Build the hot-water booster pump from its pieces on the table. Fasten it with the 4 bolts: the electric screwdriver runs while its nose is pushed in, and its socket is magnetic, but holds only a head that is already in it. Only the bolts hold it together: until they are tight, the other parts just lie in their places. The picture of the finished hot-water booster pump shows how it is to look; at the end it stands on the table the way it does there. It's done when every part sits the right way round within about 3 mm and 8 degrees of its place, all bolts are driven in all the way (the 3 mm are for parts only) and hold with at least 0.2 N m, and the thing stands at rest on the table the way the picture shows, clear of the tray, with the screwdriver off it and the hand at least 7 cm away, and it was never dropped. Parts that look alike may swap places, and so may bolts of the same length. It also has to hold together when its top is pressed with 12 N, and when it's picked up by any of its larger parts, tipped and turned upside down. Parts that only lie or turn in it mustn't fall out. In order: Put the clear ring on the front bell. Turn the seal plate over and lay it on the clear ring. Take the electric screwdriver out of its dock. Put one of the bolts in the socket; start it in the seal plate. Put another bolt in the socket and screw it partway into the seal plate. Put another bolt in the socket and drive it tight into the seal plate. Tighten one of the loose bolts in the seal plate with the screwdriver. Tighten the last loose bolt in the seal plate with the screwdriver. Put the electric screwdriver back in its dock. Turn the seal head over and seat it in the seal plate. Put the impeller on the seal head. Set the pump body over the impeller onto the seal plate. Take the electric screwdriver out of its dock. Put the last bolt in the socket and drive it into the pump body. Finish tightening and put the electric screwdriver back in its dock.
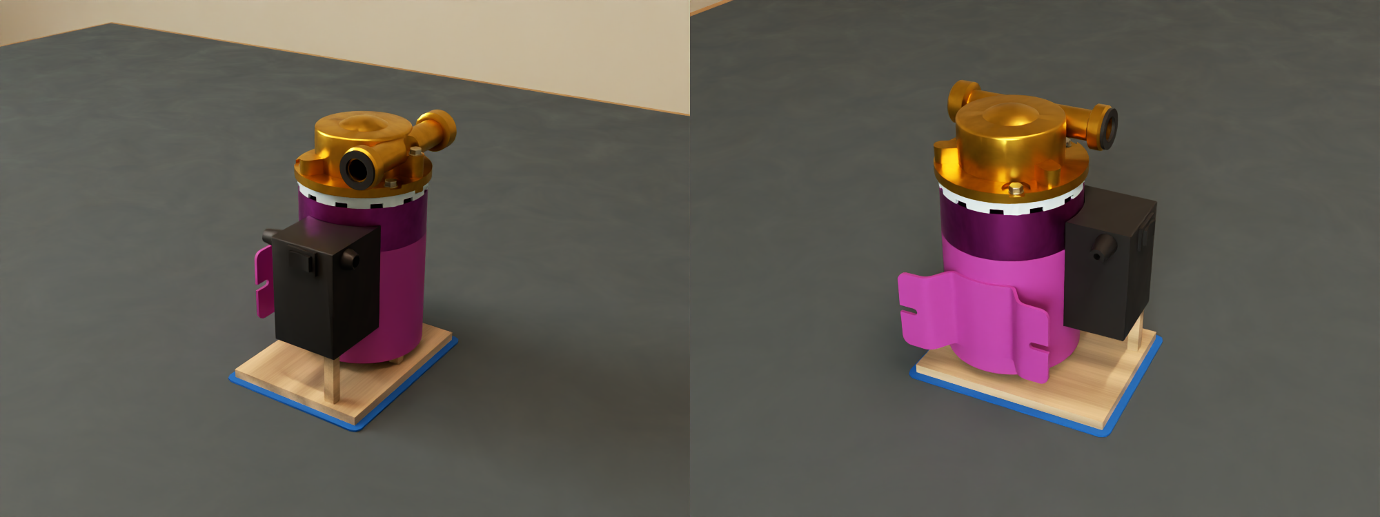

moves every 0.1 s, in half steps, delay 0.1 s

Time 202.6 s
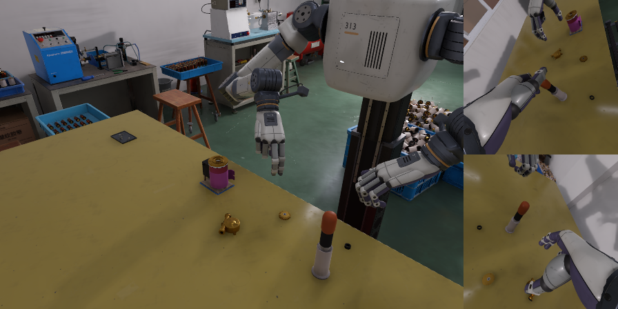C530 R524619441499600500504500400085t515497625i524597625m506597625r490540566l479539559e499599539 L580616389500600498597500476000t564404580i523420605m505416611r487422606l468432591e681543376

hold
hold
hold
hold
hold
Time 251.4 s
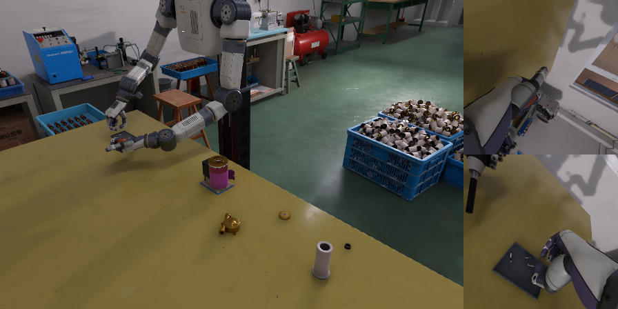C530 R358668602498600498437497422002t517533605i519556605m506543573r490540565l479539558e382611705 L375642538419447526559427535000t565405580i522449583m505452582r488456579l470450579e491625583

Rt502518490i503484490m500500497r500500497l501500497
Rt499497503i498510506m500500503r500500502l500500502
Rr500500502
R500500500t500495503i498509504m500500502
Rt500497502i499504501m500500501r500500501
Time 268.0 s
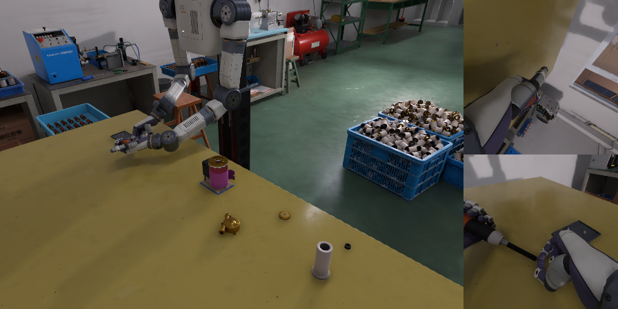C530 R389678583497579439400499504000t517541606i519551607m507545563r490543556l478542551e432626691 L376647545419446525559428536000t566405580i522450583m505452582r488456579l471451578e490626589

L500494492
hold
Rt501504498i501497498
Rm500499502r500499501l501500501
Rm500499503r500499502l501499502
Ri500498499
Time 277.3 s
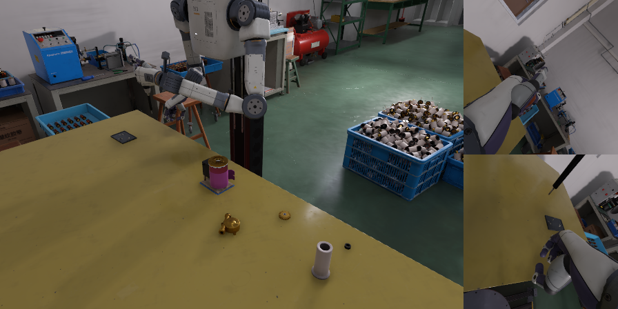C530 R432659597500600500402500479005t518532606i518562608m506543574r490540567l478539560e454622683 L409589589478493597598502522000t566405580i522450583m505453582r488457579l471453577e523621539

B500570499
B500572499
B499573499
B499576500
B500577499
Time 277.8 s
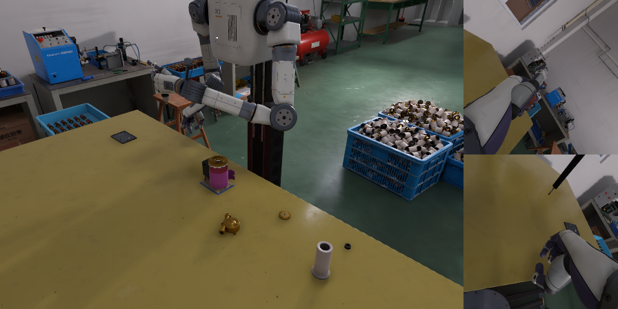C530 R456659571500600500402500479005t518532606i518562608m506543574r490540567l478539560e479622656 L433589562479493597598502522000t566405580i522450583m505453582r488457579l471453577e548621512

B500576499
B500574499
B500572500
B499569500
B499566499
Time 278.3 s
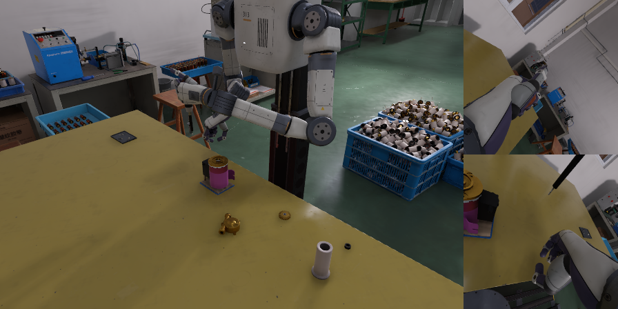C530 R482659542500600500402500479005t518532606i518562608m506543574r490540567l478539560e505622628 L459589533479493597598502521000t566405580i522450583m505453582r488457579l471453577e574621484

B500561499
B500556499
B499549500
B499543500
B500536500
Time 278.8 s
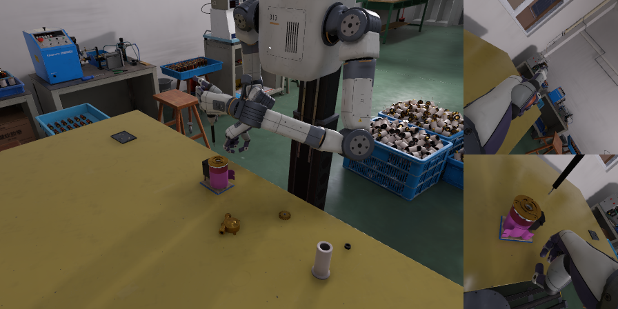C530 R502659521500600501402500479005t518532606i518562608m506543574r490540567l478539560e524622608 L479589512479493597598502521000t566405580i522450583m505453582r488457579l471453577e592621463

B500529500
B500522500
B500514500
hold
hold
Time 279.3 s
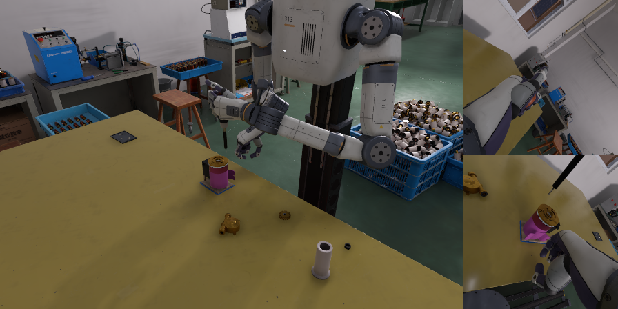C530 R510659512500600501402500479005t518532606i518562608m506543574r490540567l478539560e531622600 L487589503479493597598502521000t566405580i522450583m505453582r488457579l471453577e599621456

hold
hold
hold
hold
hold
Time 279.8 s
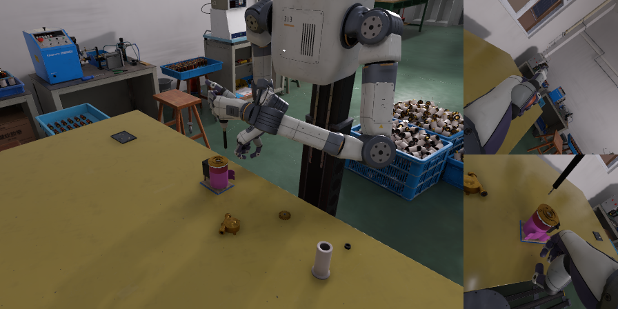C530 R510659512500600500402500479005t518532606i518562608m506543574r490540567l478539560e530622600 L487589504479493598598502521000t566405580i522450583m505453582r488457579l471453577e599621456

hold
hold
hold
hold
hold
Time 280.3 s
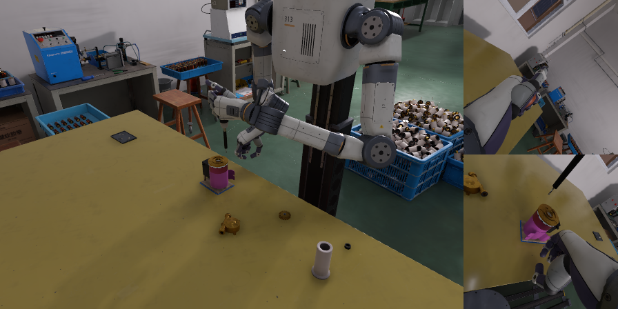C530 R510659512500600500402500479005t518532606i518562608m506543574r490540567l478539560e530622600 L487589504479493598598502521000t566405580i522450583m505453582r488457579l471453577e599621456

hold
hold
R499500502 L497502503
R496500507 L489506511
R492500510 L484514517498498501500
R491500511 L489526513
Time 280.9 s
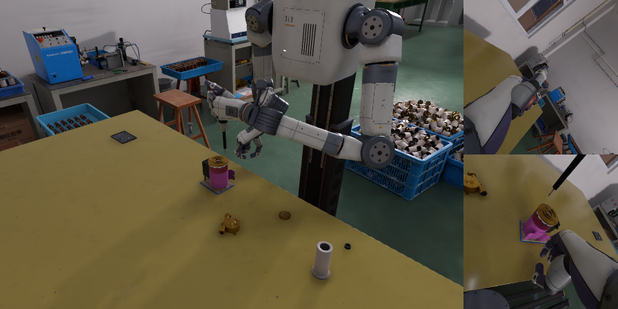C530 R509659513500600500402500479005t518532606i518562608m506543574r490540567l478539560e530621602 L485591505479493597598502522000t566405580i522450583m505453582r488457579l471453577e597621457

R490502509500498500500 L496534507
R491502507 L500530500498500499500
R495500504 L501520498
hold
R498500501 L500504500
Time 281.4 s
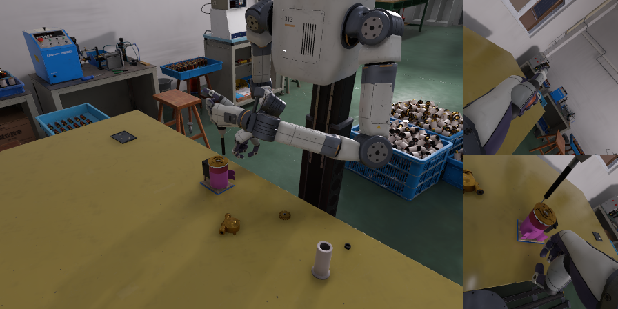C530 R507659515500600500402500478005t518532606i518562608m506543574r490540567l478539560e529621603 L485597506478494597598502522000t566405580i522450583m505453582r488457579l471453577e598622460

hold
hold
hold
hold
hold
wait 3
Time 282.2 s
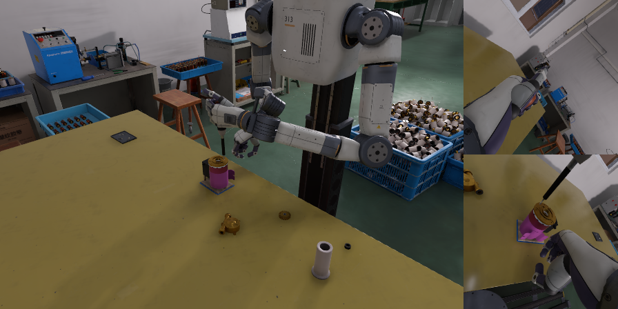C530 R507659515500600500402500479005t518532606i518562608m506543574r490540567l478539560e528621603 L484597506478494597598502522000t566405580i522450583m505453582r488457579l471453577e598622460

hold
hold
hold
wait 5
L502508501499500502500
L505518505500500506500
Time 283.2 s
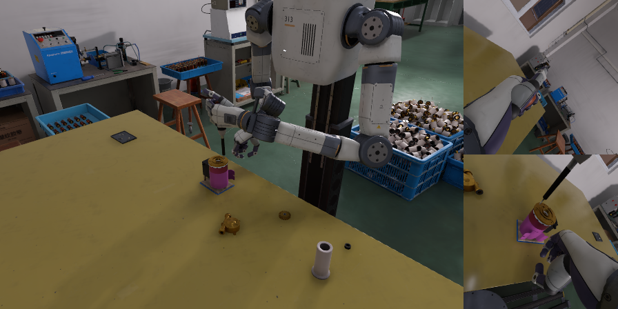C530 R507659515500600500402500479005t518532606i518562608m506543574r490540567l478539560e528621603 L484597506478494597598502522000t566405580i522450583m505453582r488457579l471453577e598622460

L505522505
L503516503499500502500r500500497
L501508502
hold
hold
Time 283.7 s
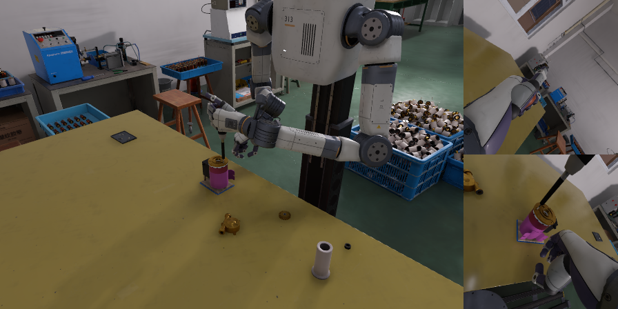C530 R507659515500600500402500479005t518532606i518562608m506543574r490540567l478539560e528621603 L485601507478493597597505522000t566405580i522450583m505453582r488457579l471453577e600623463

hold
hold
hold
hold
hold
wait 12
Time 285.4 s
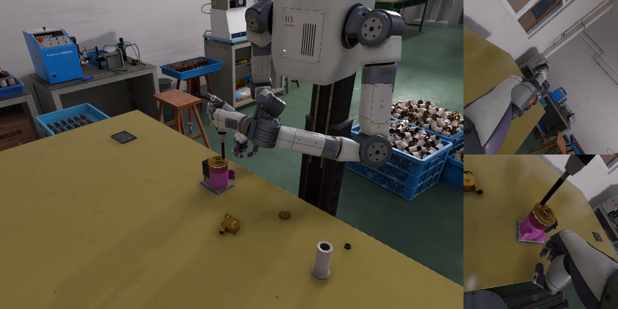C530 R507659515500600500402500479005t518532606i518562608m506543574r490540567l478539560e528621603 L485601507478493597597505522000t566405580i522450583m505453582r488457579l471453577e600623463

L499500498
hold
hold
hold
hold
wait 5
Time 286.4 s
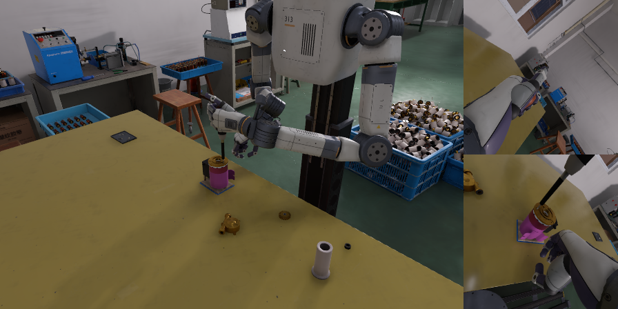C530 R507659515500600500402500479005t518532606i518562608m506543574r490540567l478539560e528621603 L485601507478493597597505522000t566405580i522450583m505453582r488457579l471453577e600623463

hold
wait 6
Ll500501499
hold
hold
hold
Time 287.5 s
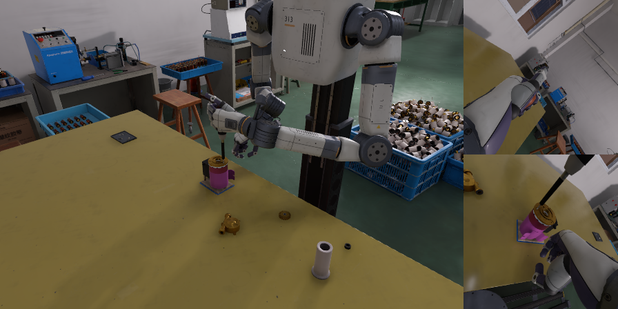C530 R507659515500600500402500479005t518532606i518562608m506543574r490540567l478539560e528621603 L485601506478493597597505522000t566405580i522450583m505453582r488457579l471454577e600623463

L502498499r500500496
Lm500501496
hold
hold
L500500500r500500496l500501499
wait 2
Lm500500496
Lr500500496l500501498
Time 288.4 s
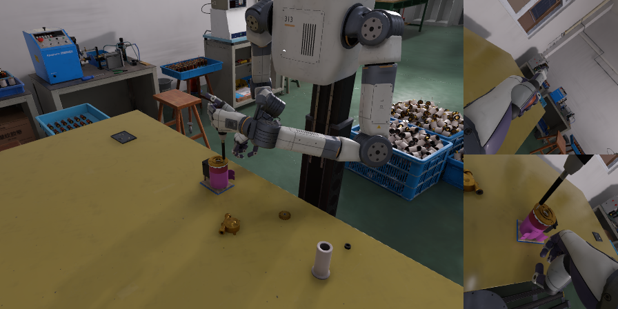C530 R507659515500600500402500479005t518532606i518562608m506543574r490540567l478539560e528621603 L485601506478493597597505522000t566405580i522450583m505453581r488458578l471455576e600623463

hold
hold
Li500501496
hold
hold
Lr500500496
hold
hold
Lm500500496
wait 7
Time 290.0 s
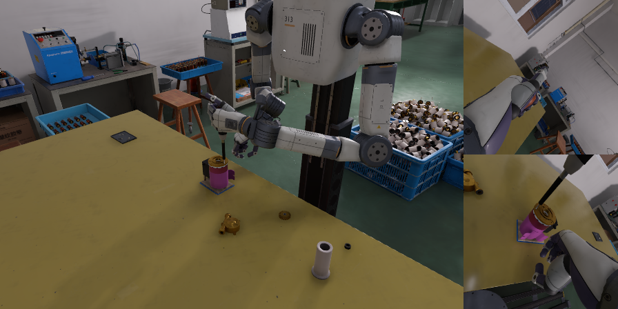C530 R507659515500600500402500479005t518532606i518562608m506543574r490540567l478539560e528621603 L485601506478493597597505522000t566405580i522451582m505454581r488458578l471455576e600623463

hold
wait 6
L500500500
L500502500
L500506500
L502508499
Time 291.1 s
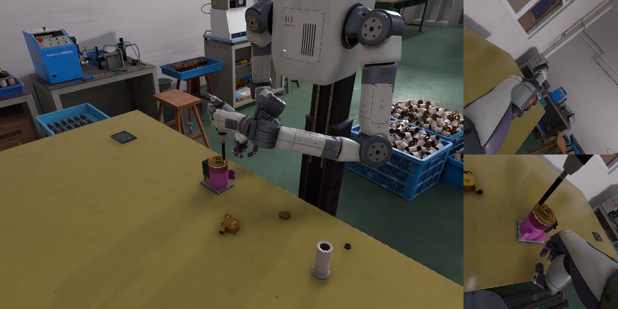C530 R507659515500600500402500479005t518532606i518562608m506543574r490540567l478539560e528621603 L485602506478493597597505522000t566405580i522451582m505454581r488458578l471455576e600623464

L502508499
L502508499
L500498500
hold
hold
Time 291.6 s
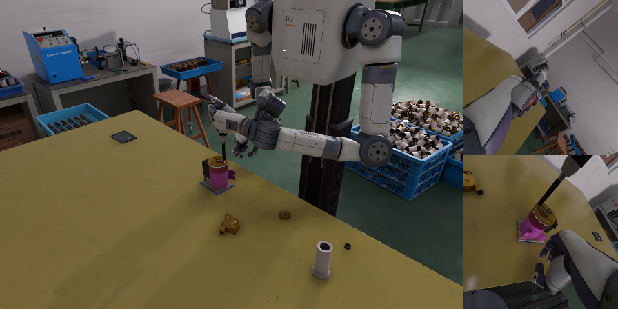C530 R507659515500600500402500479005t518532606i518562608m506543574r490540567l478539560e528621603 L486602506478494597597505522000t566405580i522451582m505454581r488458578l471455576e600623463

hold
Lr500500496
hold
hold
hold
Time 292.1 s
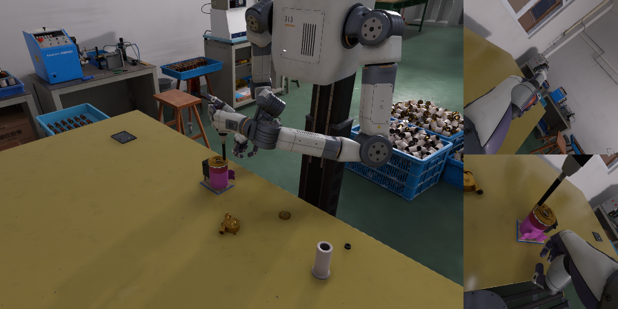C530 R507659515500600500402500479005t518532606i518562608m506543574r490540567l478539560e528621603 L485602506478493597597505522000t566405580i522451582m505454581r488458577l471455576e600623464

hold
hold
hold
hold
hold
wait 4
